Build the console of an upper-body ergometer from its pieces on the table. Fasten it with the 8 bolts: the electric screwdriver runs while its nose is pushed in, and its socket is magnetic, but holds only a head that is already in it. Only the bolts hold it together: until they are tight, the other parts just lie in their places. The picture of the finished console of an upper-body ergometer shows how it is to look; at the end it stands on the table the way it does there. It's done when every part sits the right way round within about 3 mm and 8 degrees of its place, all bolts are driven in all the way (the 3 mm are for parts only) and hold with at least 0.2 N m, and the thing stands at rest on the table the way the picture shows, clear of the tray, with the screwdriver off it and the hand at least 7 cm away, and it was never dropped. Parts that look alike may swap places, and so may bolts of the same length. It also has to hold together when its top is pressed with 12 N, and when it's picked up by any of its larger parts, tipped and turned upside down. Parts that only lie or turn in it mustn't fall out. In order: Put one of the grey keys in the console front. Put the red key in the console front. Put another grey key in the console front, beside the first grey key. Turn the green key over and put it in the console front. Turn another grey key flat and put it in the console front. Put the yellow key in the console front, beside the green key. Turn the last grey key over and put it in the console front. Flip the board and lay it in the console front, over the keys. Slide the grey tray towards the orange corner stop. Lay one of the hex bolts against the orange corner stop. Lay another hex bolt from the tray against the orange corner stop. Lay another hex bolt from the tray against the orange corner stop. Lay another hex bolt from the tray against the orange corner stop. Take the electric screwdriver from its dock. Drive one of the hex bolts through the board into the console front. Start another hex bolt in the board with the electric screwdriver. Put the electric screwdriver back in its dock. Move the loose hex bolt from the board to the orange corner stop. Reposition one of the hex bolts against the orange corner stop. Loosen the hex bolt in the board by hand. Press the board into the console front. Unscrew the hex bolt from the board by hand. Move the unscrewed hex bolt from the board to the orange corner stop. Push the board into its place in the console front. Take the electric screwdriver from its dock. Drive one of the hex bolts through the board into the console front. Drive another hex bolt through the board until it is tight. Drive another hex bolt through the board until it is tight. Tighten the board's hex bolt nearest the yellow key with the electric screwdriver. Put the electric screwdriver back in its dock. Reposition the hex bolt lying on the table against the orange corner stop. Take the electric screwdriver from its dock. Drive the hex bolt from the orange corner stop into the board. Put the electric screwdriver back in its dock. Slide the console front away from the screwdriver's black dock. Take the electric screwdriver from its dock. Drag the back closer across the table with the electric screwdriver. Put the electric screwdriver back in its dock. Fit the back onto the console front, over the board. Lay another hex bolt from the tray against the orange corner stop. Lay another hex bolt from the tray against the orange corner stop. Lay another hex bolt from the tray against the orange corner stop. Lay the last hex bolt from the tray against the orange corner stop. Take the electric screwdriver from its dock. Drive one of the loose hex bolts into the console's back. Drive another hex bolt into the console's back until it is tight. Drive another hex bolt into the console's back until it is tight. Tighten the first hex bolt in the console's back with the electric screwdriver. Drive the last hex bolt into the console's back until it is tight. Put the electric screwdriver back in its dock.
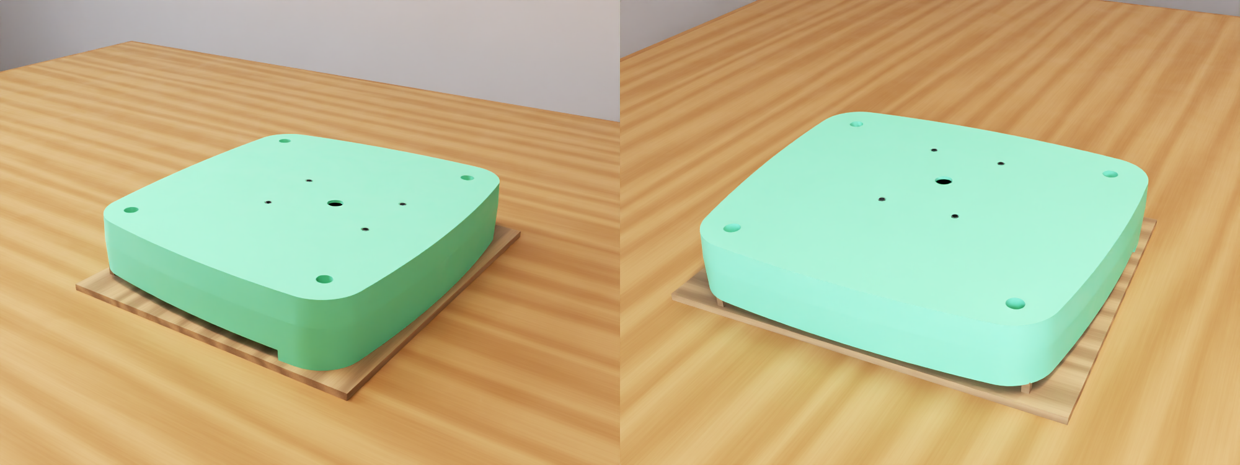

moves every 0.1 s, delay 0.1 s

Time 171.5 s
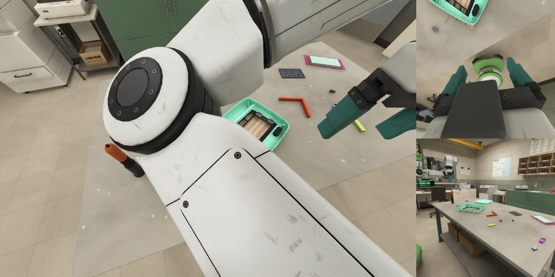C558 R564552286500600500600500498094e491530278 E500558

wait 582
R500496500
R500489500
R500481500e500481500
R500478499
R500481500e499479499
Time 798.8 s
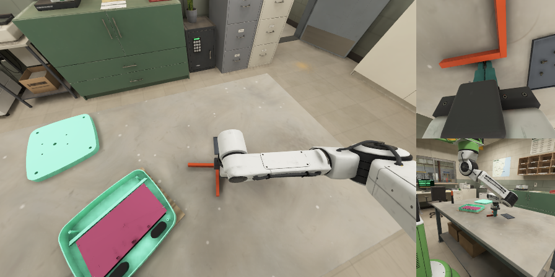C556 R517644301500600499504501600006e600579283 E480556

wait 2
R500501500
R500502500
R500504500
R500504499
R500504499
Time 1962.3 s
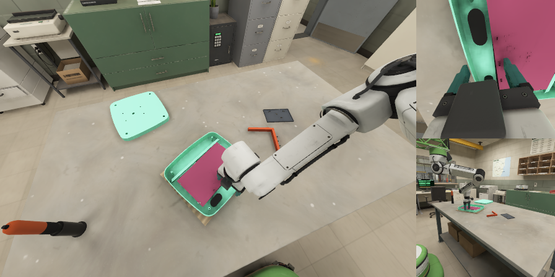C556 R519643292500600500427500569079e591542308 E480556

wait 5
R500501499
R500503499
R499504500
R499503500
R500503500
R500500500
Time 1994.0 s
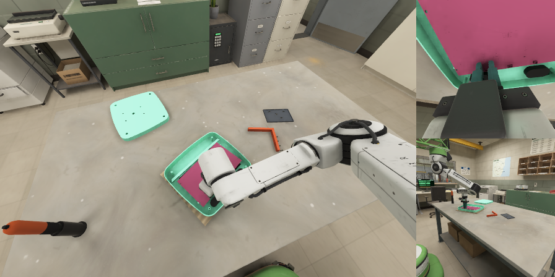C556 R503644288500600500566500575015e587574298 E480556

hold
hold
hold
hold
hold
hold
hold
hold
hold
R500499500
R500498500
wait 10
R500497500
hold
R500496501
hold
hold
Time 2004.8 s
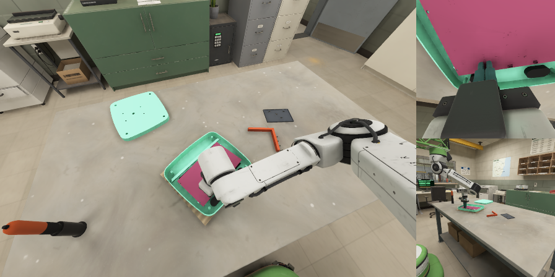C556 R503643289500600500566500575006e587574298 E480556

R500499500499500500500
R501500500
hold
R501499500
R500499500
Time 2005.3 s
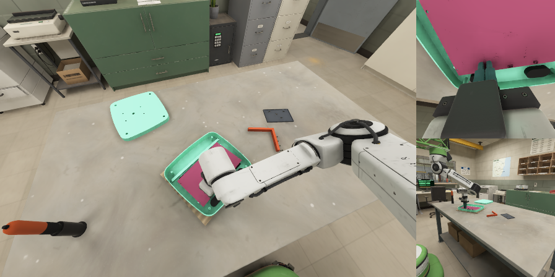C556 R503644288499600500566501575006e588574298 E480556

R501500500
hold
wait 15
R501500500500501500514
R501500500500501500508
hold
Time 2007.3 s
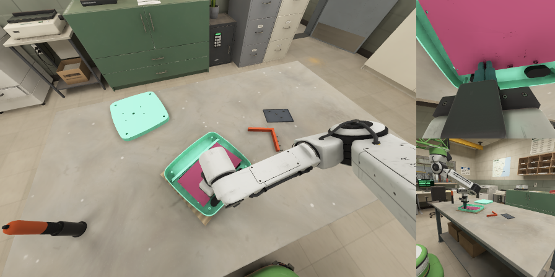C556 R503644288499600500567501575006e588574298 E480556

hold
hold
R500500500
hold
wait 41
R500497500
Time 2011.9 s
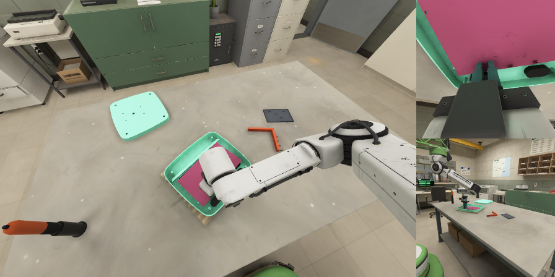C556 R503644289499600500567501574014e588574298 E480556

R499486499
R500476503501500501512
R501474517504500504500
R503479534508500508500
R505487545511501511500
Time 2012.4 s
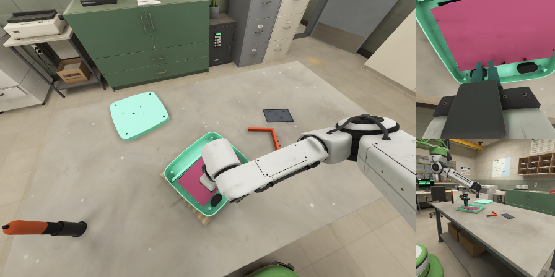C556 R503635295494600506567500574014e592570298 E480556

R509493549512501513500e536492483
R517497548513501514500
R525498544514501515500
R530497538514501515500
R533497531514501515500
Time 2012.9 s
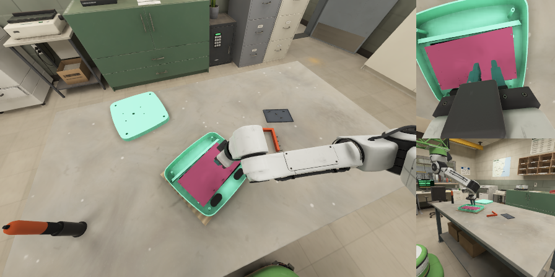C556 R511633317472593526568500573026e608568288 E480556

R536498521514501515500
R536500509513501515500
R533504494513501515500
R528507482513501514500
R520508479511501511500
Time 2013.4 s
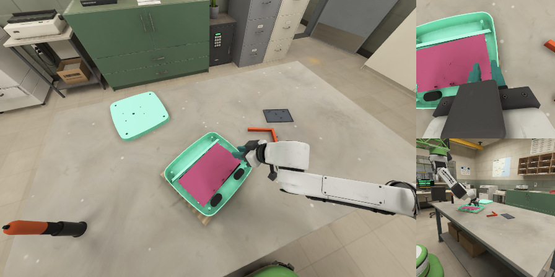C556 R529633322451574547569501572026e628574256 E480556

R513508483507500507500
R506510491503500504500
R503510496
R500507499
hold
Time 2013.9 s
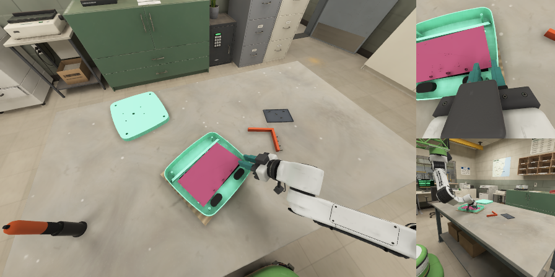C556 R534638316445564553570501572026e630581233 E480556

hold
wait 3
R500500500501500500500
hold
hold
hold
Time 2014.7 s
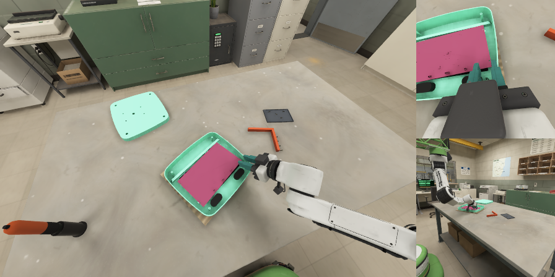C556 R534638316445564554570500572026e630581232 E480556

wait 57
R500497500499500500496
R499487501499500499500
R496480505498500497500
R489484515493500492506
R482493521489499488500e494477576
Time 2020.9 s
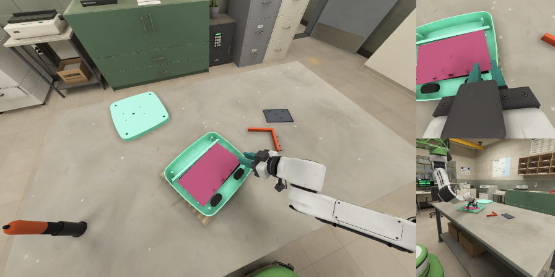C556 R533633318447567552570500571023e631579236 E480556

R478498519488499486500
R476500510488499486500
R474500498488500486500
R473500488487500486500e467485558
R474500479487499486500
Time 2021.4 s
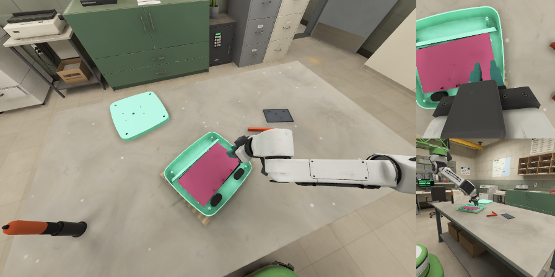C556 R519632322467589532569499573022e619567278 E480556

R475501472487499486500
R479501466487499486500
R482502462487499486500
R485503461487499486500
R488505460487499486500e461500524
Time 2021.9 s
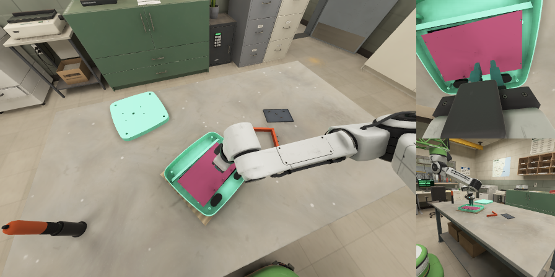C556 R509633304491599509567500574022e599564297 E480556

R492507460487499486500
R495509462488499487500
R497507468490500490500
R498504478493500493500
R499502489
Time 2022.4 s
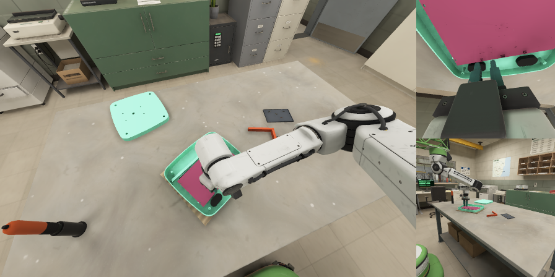C556 R506636288510599491567500575022e586566303 E480556

hold
hold
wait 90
R500501500500500500492
R501506499
R502512499
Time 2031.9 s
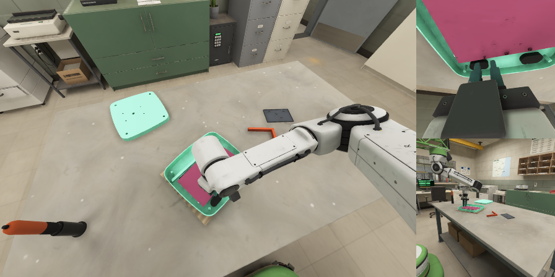C556 R506637286511599490566500575022e584568303 E480556

R501513499
R500510500
R500505500
hold
hold
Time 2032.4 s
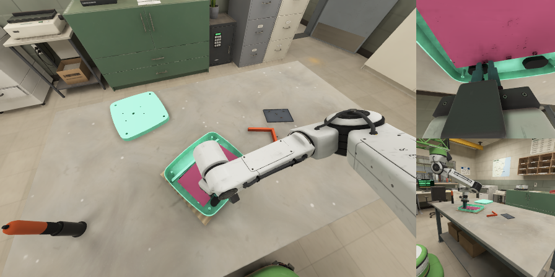C556 R506642286511599489566500575014e584570302 E480556

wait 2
R500500500
R500502500
R500503499
R500503499
R500503499
R500503500
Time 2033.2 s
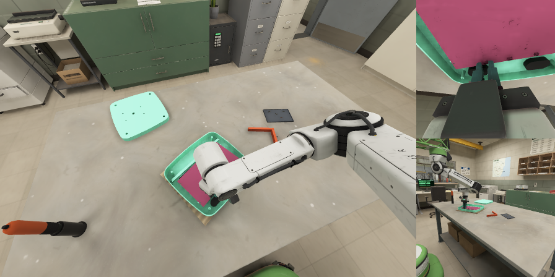C556 R506643286511599489566500575014e584571302 E480556

R500503500
R500503500
R500500500
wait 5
R500500500500500500486
hold
hold
hold
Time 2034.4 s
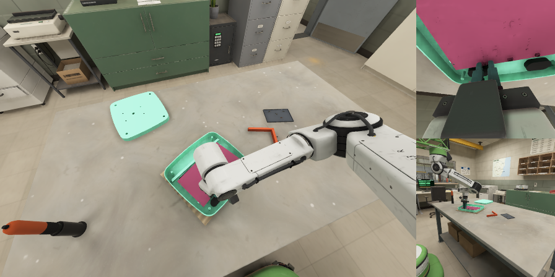C556 R506644286511599489566501575014e583571302 E480556

hold
hold
hold
hold
hold
hold
hold
hold
hold
hold
R500501500
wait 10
R500501500501500501500
hold
R500501500501500501500
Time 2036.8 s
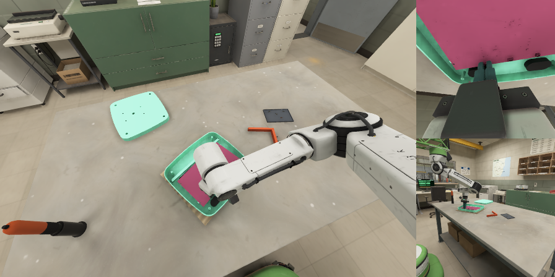C556 R506644286511599490566501575006e584571302 E480556

R500501500501500501500
hold
hold
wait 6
R500501500501500501500
R500501500502500502500
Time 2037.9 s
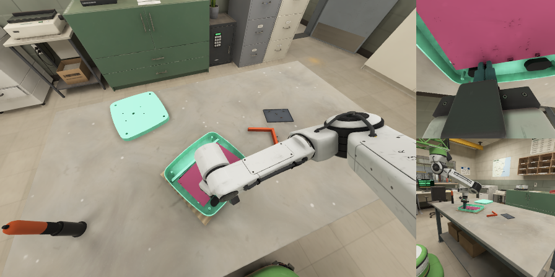C556 R506644286510599490566501575006e584571301 E480556

R500501500502500502500
hold
R500501500501500501500
hold
hold
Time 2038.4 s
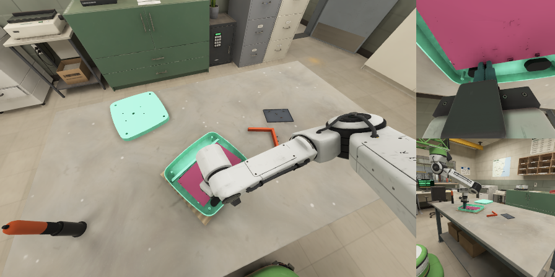C556 R506644286508599492566501575006e585571301 E480556

hold
hold
hold
hold
hold
R500501500501500501500
R500501500502500502500
R500501500502500502500
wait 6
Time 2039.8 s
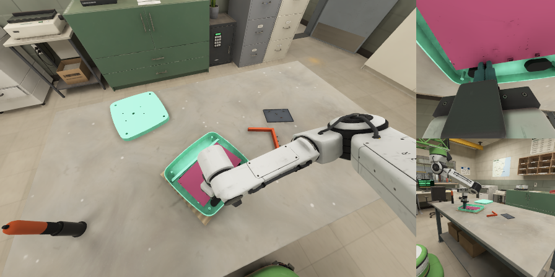C556 R506644286506600493566501575006e586571300 E480556

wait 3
R500501500502500501500
R500501500503500502500
hold
R500501500502500502500
hold
hold
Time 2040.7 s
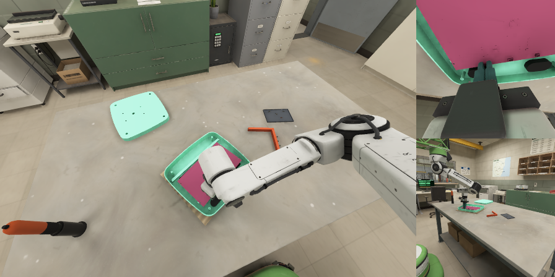C556 R506644286505600495566501575006e587572300 E480556

hold
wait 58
R500501500502500502500
R500501500504500503500
hold
hold
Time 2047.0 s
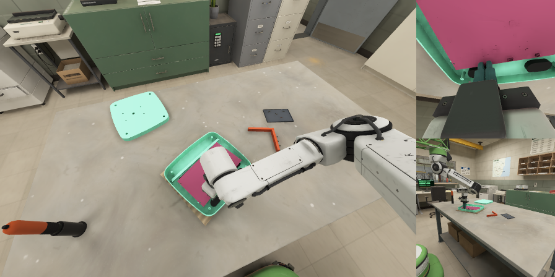C556 R506644286503600497566501575006e588572299 E480556

hold
hold
hold
R500501500501500501500
hold
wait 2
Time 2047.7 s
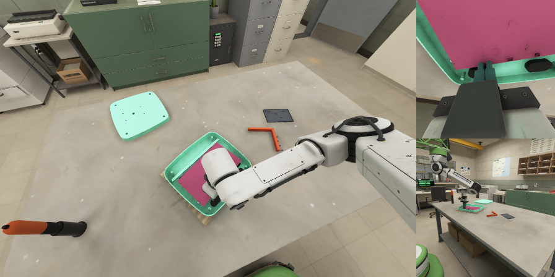C556 R506644286502600497566501575006e589572299 E480556

hold
hold
R500501500502500501500
R500501500503500502500
R500501500504500503500
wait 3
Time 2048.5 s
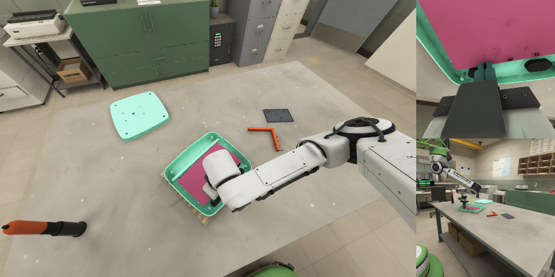C556 R506644286500600499566500575006e590572298 E480556

hold
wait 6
R500501500502500503500
R500501500503500504500
R500501500504500504500
hold
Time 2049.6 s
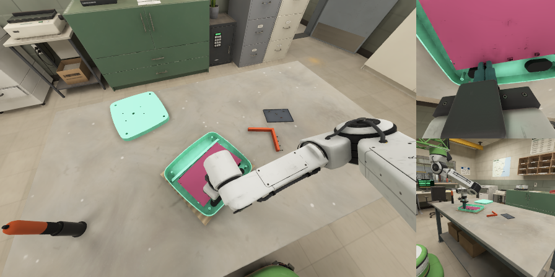C556 R506643286499600501566500575006e591573297 E480556

hold
hold
hold
hold
hold
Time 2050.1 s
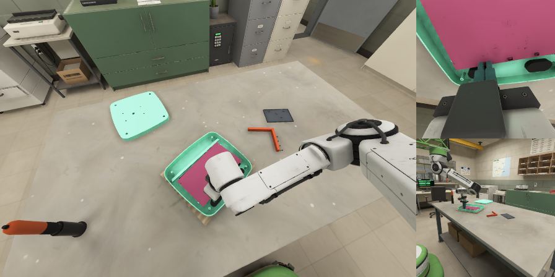C556 R506643286497600502566500575006e591573297 E480556

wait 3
R500501500502500503500
R500501500503500504500
hold
R499501500503500503500
hold
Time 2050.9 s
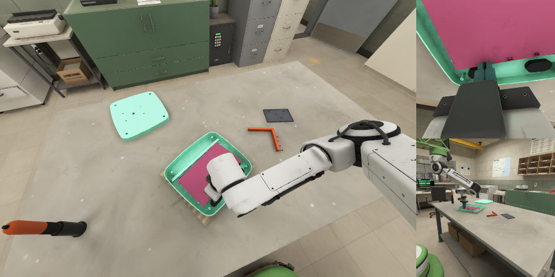C556 R506643286496600503566500575006e592573296 E480556

hold
hold
hold
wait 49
R500502500500500501500
R500501500498500498500
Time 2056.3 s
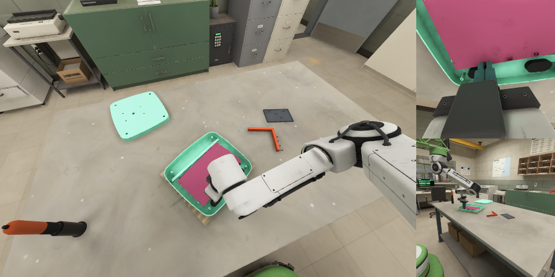C556 R506643286495600504566500575006e593573296 E480556

R500501500497500497500
hold
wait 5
R500500500500500500514
R500500500500500500508
hold
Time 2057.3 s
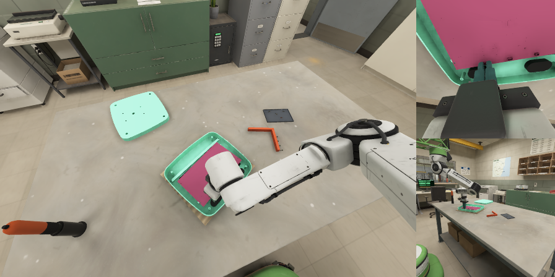C556 R506643286498600502566500575006e591573297 E480556

hold
hold
hold
hold
hold
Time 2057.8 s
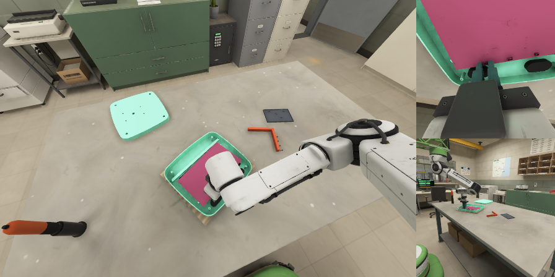C556 R506643286498600502566500575014e591573297 E480556

hold
hold
hold
hold
hold
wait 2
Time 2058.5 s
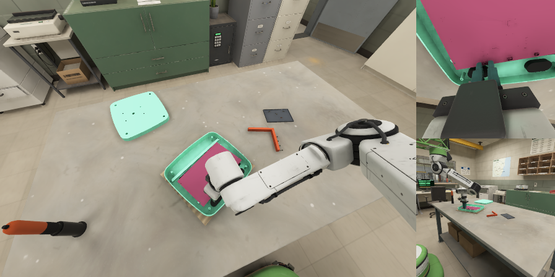C556 R506643286498600502566500575014e591573297 E480556

R499495500
R499484500500499500500
R501478505500493500540
R505485517500481500540
R508494524500471499540e504465515
R510499523501467499540
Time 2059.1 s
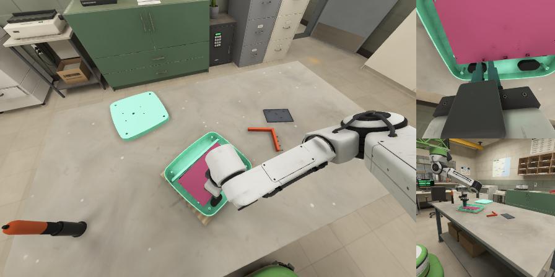C556 R507637290497600501552500585019e593563302 E480556

R513500519501466499540
R517500514500466499540
R519500511500466499539
R519501508500466499500
R519502507500465499500e505471504
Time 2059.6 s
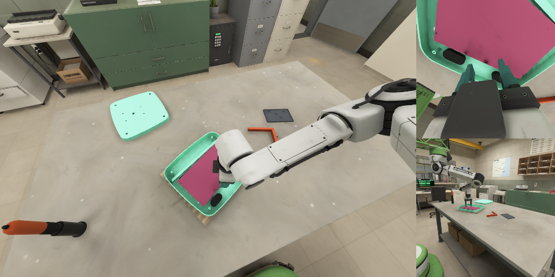C556 R515637298499600501493499600064e596548305 E480556

R520501506500465499500
R520501506500466499500
R519500505499468499500
R516500505499472499500
R513500504500478500500
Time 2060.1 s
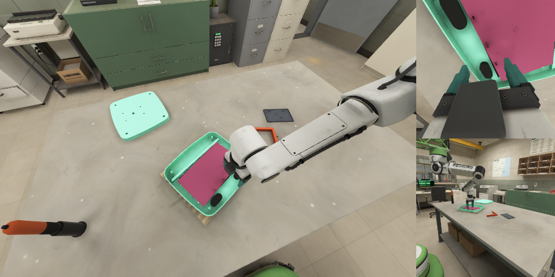C556 R524638301500600500442500581081e598536306 E480556

R508500502500486500500e506496497
R504500500
hold
hold
hold
hold
